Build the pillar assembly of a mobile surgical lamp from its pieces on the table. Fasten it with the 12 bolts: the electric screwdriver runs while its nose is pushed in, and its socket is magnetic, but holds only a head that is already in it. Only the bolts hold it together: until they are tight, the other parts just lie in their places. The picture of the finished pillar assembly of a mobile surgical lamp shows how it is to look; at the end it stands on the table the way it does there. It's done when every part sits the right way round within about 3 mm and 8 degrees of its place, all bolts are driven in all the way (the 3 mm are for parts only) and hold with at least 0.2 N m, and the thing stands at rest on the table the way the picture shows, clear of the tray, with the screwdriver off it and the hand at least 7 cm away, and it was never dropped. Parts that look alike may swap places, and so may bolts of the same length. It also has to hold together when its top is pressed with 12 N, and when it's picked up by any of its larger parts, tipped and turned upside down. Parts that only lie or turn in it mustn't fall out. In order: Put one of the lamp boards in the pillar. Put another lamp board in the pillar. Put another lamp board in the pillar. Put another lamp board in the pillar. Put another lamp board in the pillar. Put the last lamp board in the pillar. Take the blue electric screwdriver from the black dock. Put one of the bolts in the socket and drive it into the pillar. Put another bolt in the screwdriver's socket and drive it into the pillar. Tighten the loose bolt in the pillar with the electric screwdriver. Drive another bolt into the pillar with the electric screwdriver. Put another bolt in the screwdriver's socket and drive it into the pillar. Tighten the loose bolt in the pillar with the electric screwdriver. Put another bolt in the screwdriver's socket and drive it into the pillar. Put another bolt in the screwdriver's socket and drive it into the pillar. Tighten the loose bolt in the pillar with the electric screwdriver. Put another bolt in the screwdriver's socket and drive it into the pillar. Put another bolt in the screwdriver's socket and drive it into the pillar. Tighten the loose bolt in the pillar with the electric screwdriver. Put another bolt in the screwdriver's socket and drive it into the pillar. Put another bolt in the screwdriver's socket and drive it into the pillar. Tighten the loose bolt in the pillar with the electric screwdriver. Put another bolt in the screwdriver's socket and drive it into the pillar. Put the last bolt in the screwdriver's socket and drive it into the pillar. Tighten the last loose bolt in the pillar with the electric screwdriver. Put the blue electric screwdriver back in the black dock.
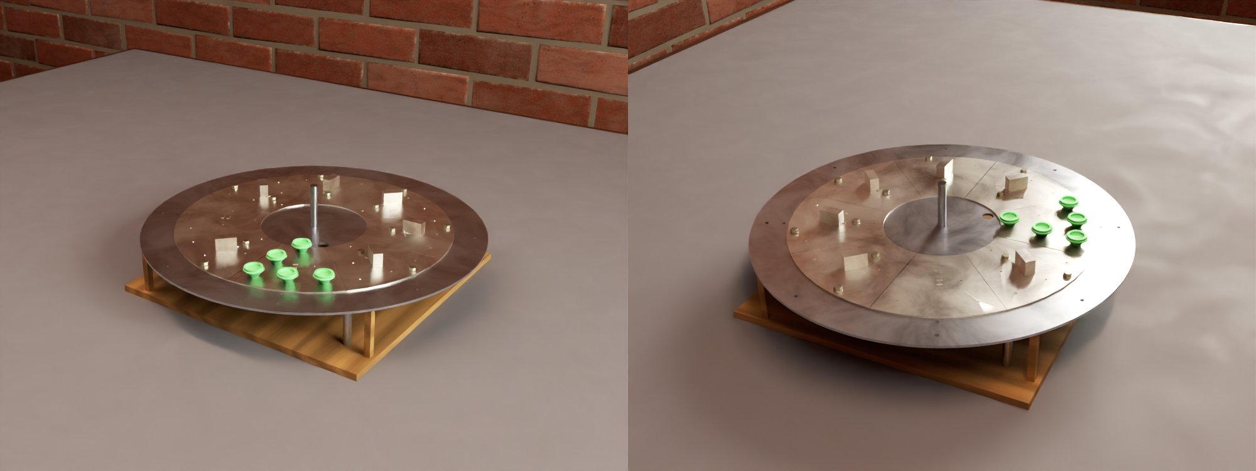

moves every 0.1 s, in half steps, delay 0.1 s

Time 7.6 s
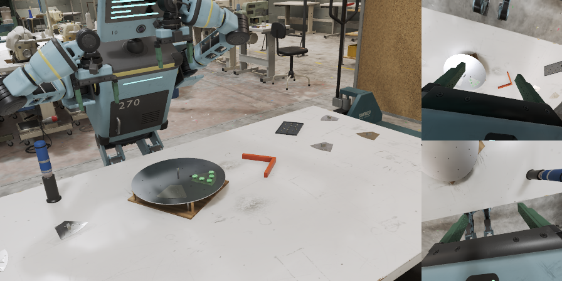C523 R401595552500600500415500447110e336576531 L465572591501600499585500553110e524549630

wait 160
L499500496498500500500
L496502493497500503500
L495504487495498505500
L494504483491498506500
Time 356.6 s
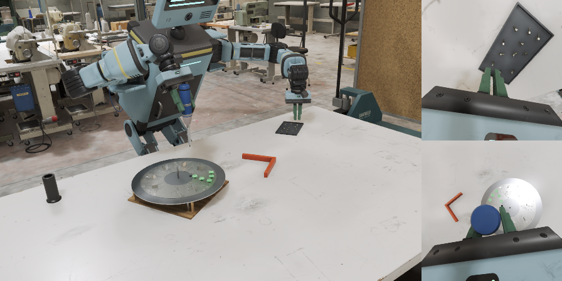C523 R475597533534587463426500433034e385575559 L592658657500600500401500511008e581593734

R432510423 L498516498
R432508425
R434510424
R438508423
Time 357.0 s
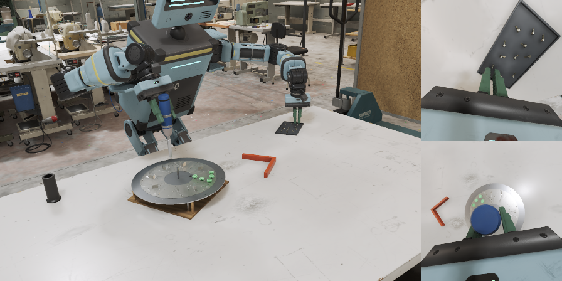C523 R460600517534587463426500433034e374577562 L592661657501600500401501511008e581594733

R443512427
R451520437
R461530451
R475538471
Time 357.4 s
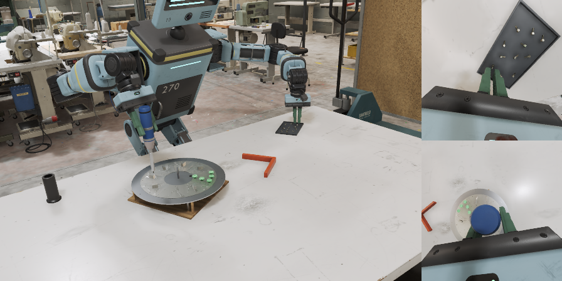C523 R448604501534587463426500433034e370579564 L592661657501600500401501511008e581594733

R487542487
R495538495
R498532500
R500522502
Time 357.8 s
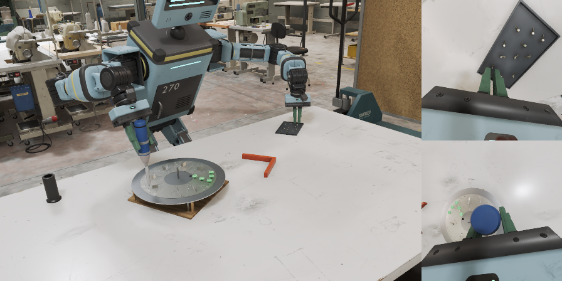C523 R446613498533587463425500433034e368582565 L592660657501600500401501511008e581594733

R500512502
hold
hold
hold
hold
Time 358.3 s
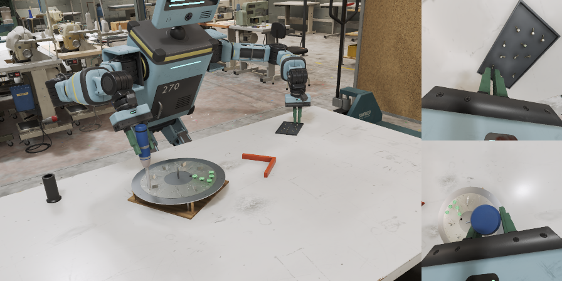C523 R446616498533587463425500433034e367583565 L592660657501600500401501511008e581594733

hold
hold
hold
hold
hold
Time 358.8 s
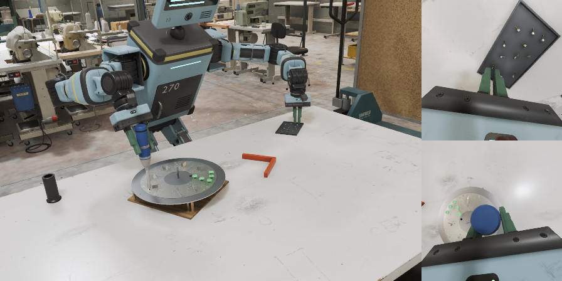C523 R446615498533587463425500433034e367583565 L592660657501600500401501511008e581594733

hold
hold
hold
hold
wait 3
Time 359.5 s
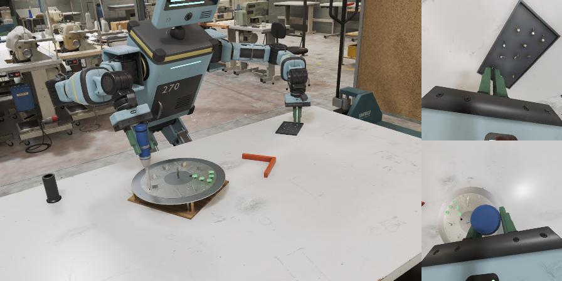C523 R446615499533587463425500433034e367583565 L592660657501600500401501511008e581594733

hold
hold
hold
hold
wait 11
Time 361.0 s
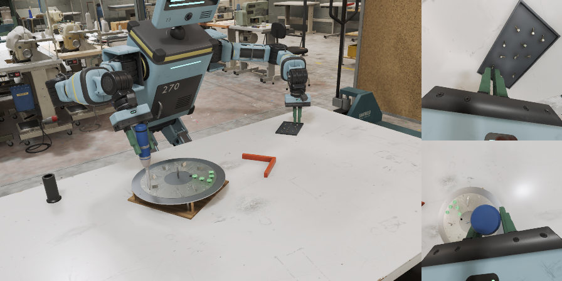C523 R446615499533587463425500433034e367583565 L592660657501600500401501511008e581594733

hold
hold
hold
hold
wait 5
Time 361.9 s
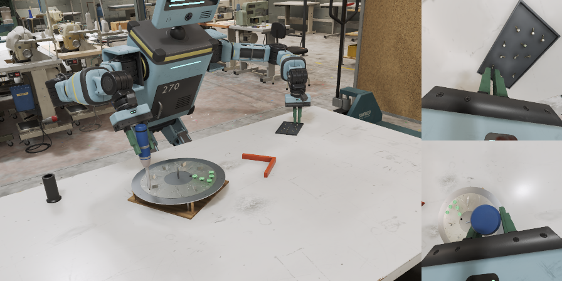C523 R446615499533587463425500433034e367583565 L592660657501600500401501511008e581594733

hold
hold
hold
hold
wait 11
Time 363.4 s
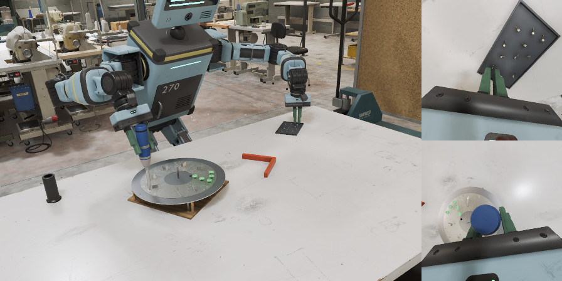C523 R446615499533587463425500433034e367583565 L592660657501600500401501511008e581594733

hold
hold
hold
hold
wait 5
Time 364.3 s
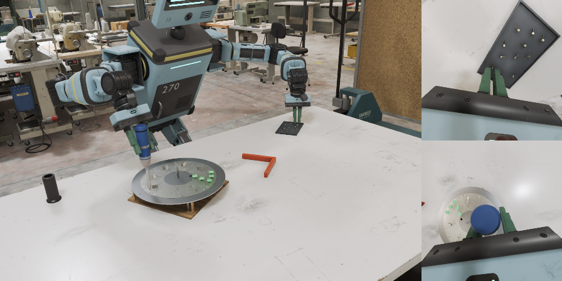C523 R446615499533587463425500433034e367583565 L592660657501600500401501511008e581594733

L500502502500498500500
R500502500 L498506502500494500500
R498504500 L498510502500492500500
R498504500 L500510502500494500500
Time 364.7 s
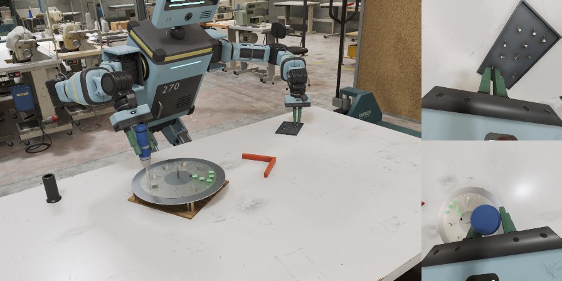C523 R446616498533587463425500433034e367583565 L592661657501600500400501508008e581594733

L500508500
L498506500
L498504500
hold
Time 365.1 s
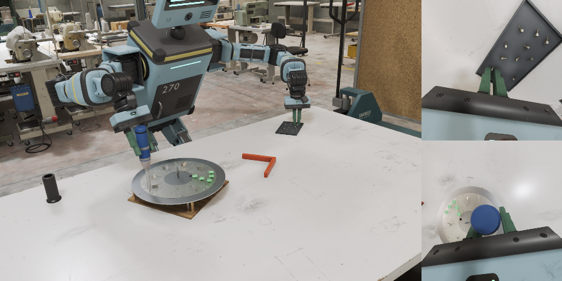C523 R446616498533587463425500433034e367583565 L592663657501600500400501506008e581595733

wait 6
R500500500
hold
R498502502
R498502502
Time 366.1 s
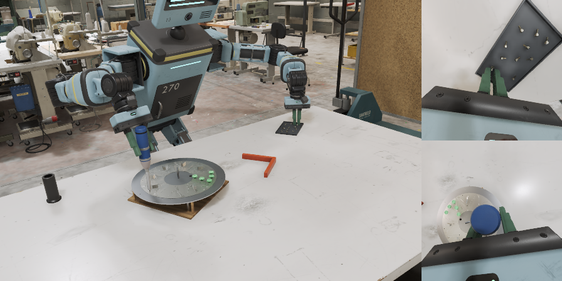C523 R446617498533587463425500433034e367583565 L592663657501600500400501506008e581595733

R500502500
R500502500
R500502500
hold
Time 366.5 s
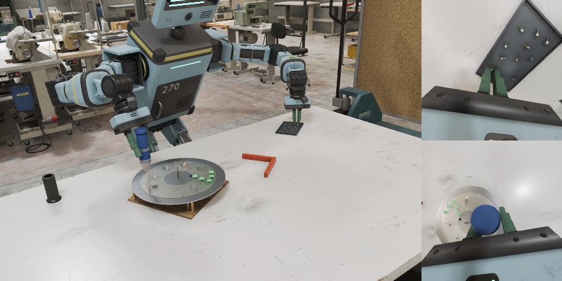C523 R445618498533587463425500433034e367583566 L592663657501600500400501506008e581595733

R500502500
hold
R500498500
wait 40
R500496502 L500502500
hold
R498496502
R497496503
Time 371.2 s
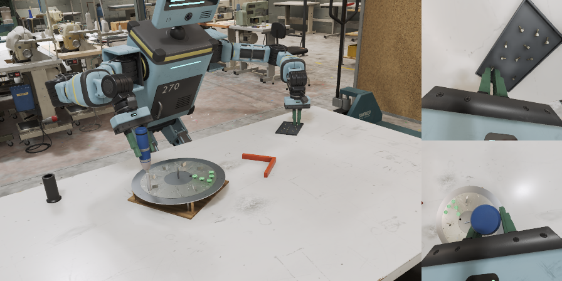C523 R446618499533587463425500433034e367583566 L592663657501600500400501506008e581595733

hold
R500498498
hold
R502498498
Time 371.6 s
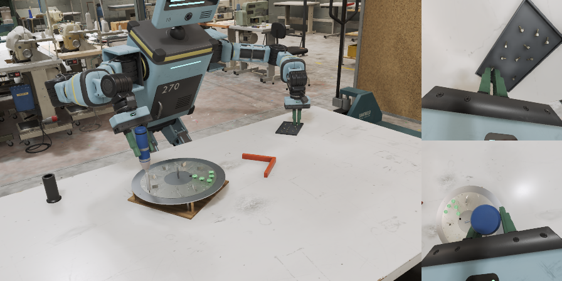C523 R445617499533587463425500433034e367583566 L592663657501600500400501506008e581595733

hold
R502498500
R502498502
R502498502
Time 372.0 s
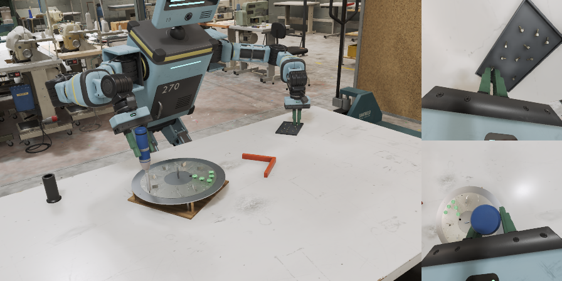C523 R445617498533587463425500433034e367583565 L592663657501600500400501506008e581595733

R503498503
R501498504
R499498504
hold
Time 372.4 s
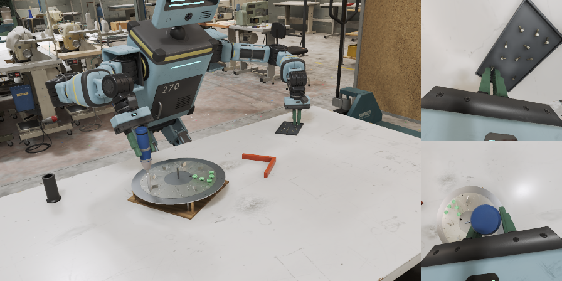C523 R446618499533587463425500433034e367583565 L592663657501600500400501506008e581595733

R497498503
R496498501
R498498498
R499498496
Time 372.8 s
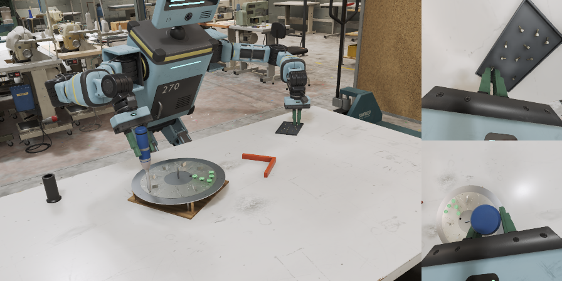C523 R445618499533587463425500433034e366584566 L592663657501600500400501506007e581595733

hold
hold
R502498500
hold
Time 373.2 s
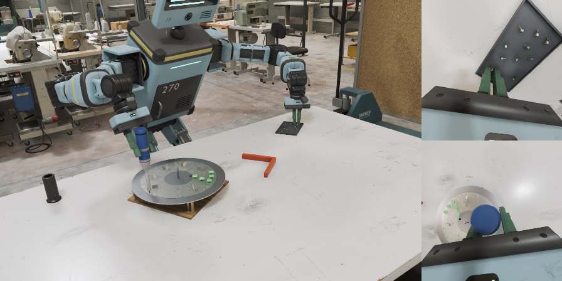C523 R445618499533587463425500433034e367584566 L592663657501600500400501506008e581595733

R504498501
hold
R503498503
hold
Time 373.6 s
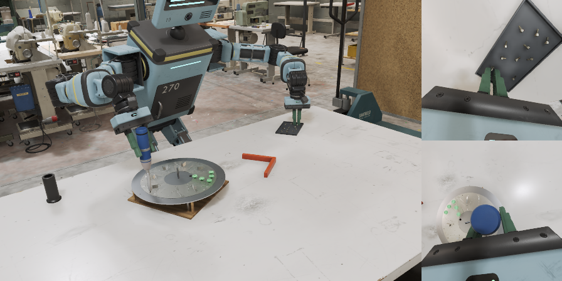C523 R446618499533587463425500433034e367584565 L592663657501600500400501506008e581595733

R498498502
R497498503
R497498503
R496498501
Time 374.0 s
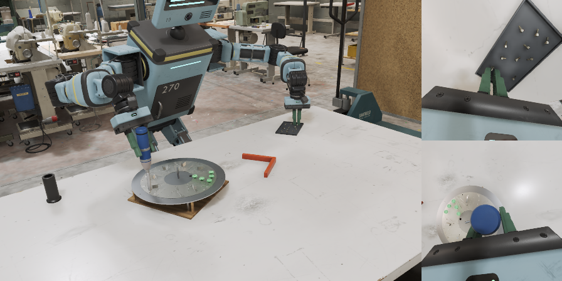C523 R446618499533587463425500433034e367584566 L592663657501600500400501506008e581595733

R500500498
R501500496
hold
hold
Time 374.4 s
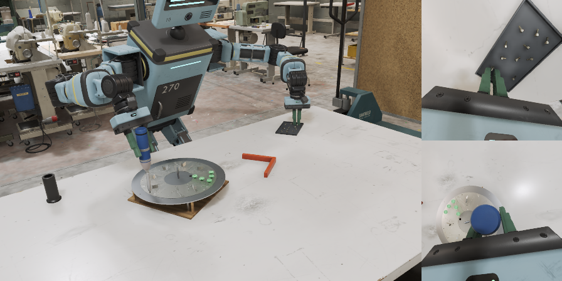C523 R445618499533587463425500433034e367584566 L592663657501600500400501506008e581595733

hold
hold
hold
hold
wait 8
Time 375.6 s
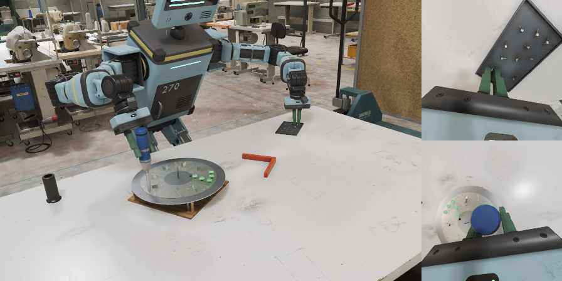C523 R445618499533587463425500433034e367584566 L592663657501600500400501506008e581595733

hold
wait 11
L500502500500500500503
L500502500500500500503
R500500500 L500502500500500500497
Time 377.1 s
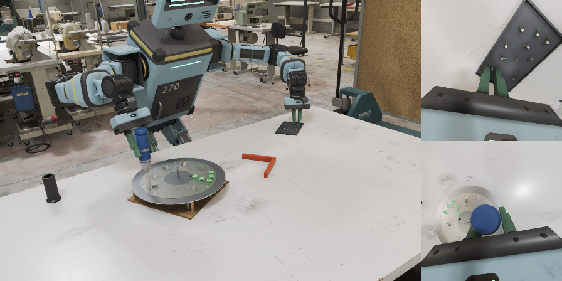C523 R445618499533587463425500433034e367584566 L592663657501600500400501506010e581595733

R500502500
R500504500
R502502500
R502498502
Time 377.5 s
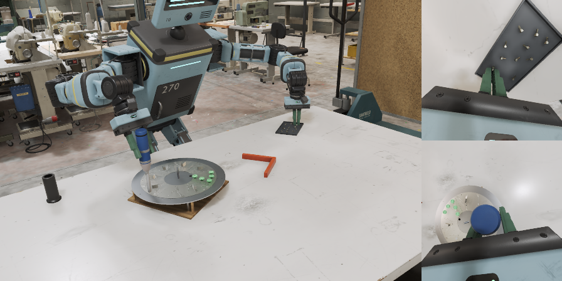C523 R445619498533587463425500433034e367584566 L592663657501600500400501506005e581595733

hold
R500498502 L502502498
R498498500 L501502496
R496500501 L503502495
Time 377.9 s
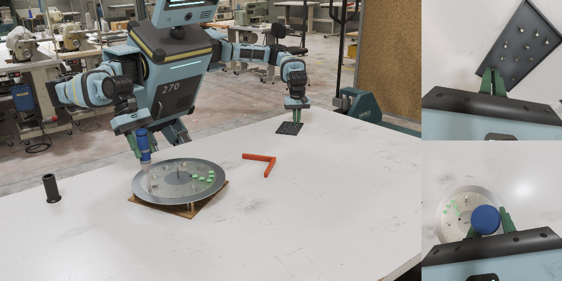C523 R446619499533587463425500433034e367584566 L592663657501600500400501506005e581595733

R498500498 L503502495
L503502493
R502500498
L501502496498500500495
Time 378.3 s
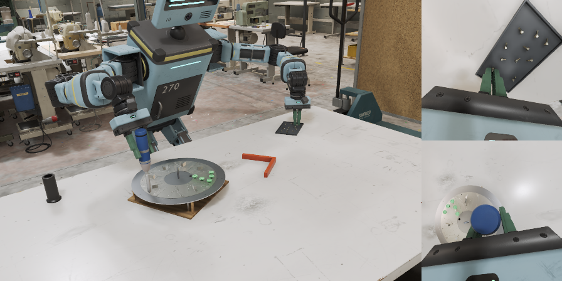C523 R445619499534586463425500433034e367584566 L592663657501600500400501506005e581595732

R502498500
R500498502
hold
hold
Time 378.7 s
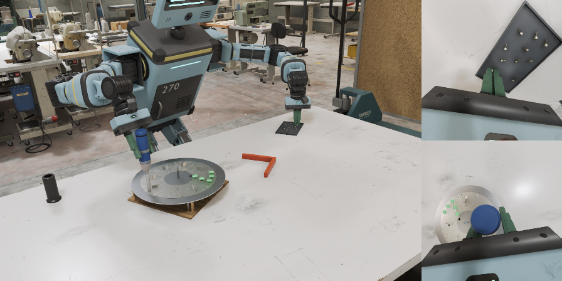C523 R445619499533587463425500433034e367584566 L592663656500600500400500506002e581595732

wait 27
R500500502
R500502502
R500506500
R500510500
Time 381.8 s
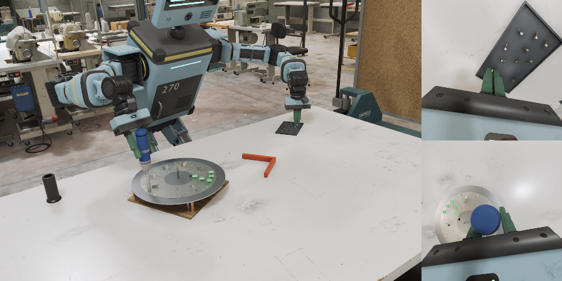C523 R445619499533586462425500433034e366584566 L592663656500600499400500506002e581595732

R500512500
hold
hold
hold
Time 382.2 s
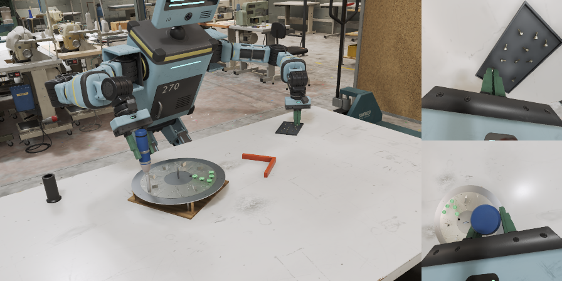C523 R445619499534586462425500433034e366584566 L592663656500600499400500506002e581595732

hold
hold
hold
hold
